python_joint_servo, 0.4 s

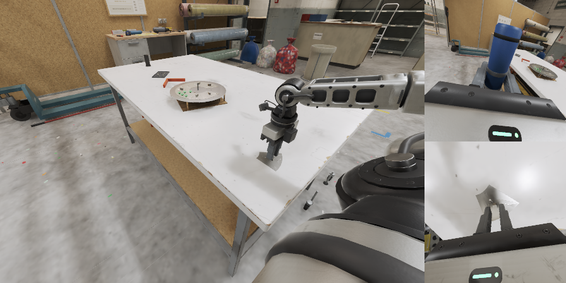R joints 52 103 -65 114 -88 76 15, 293 -474 26, -1 0 -100, -3 -100 0, 18. L joints 116 77 -118 133 -6 -36 -79, 507 213 266, 94 -34 -1, -34 -94 1, 34. Torso joints 275. Base. Head -40 38. Camera 106 -55 401, 60 -51 -62, -64 -77 0
right.servo_j([0.903, 1.795, -1.129, 1.994, -1.530, 1.324, 0.260])
right.gripper.move(0.018)
left.servo_j([2.028, 1.337, -2.066, 2.327, -0.108, -0.622, -1.387])
left.gripper.move(0.034)
torso.move(0.275)
base.move(0.000, 0.000, 0.000)
head.move(-0.699, 0.665)

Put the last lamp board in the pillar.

right.servo_j([0.891, 1.790, -1.146, 1.992, -1.544, 1.294, 0.263])
left.servo_j([2.029, 1.337, -2.066, 2.327, -0.105, -0.622, -1.389])
left.gripper.move(0.000)
